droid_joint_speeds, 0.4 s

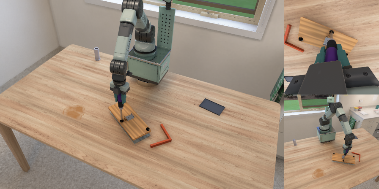R joints -9 38 2 96 -2 46 10, 507 63 226, 1 0 -100, 4 -100 0, 30. Camera 1369 608 1160, -68 -32 -66, -44 90 1

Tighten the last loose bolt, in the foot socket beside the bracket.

[0.00, 0.01, 0.00, 0.00, 0.00, -0.02, 0.00, 1.00]
